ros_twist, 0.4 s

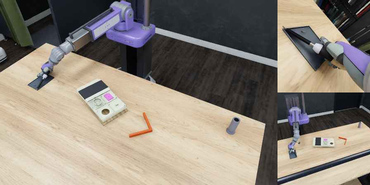R 691 -201 -5, 0 1 -100, 28 -96 -1, 0, tips 65 96 78, 21 44 86, 5 36 82, -11 35 78, -27 40 74. Base. Camera 1409 915 1021, -62 -34 -71, -49 87 1

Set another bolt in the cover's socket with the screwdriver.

twist: {linear: {x: -0.002, y: -0.003, z: 0.007}, angular: {x: -0.01, y: 0.03, z: 0.01}}
gripper: {position: 0.000}
thumb: {thumb_x: 0.000, thumb_y: 0.000, thumb_z: 0.000}
index: {index_x: 0.000, index_y: 0.000, index_z: 0.000}
middle: {middle_x: 0.000, middle_y: 0.000, middle_z: 0.000}
ring: {ring_x: 0.000, ring_y: 0.000, ring_z: 0.000}
little: {little_x: 0.000, little_y: 0.000, little_z: 0.000}
cmd_vel: {linear: {x: 0.000, y: 0.000}, angular: {z: 0.000}}
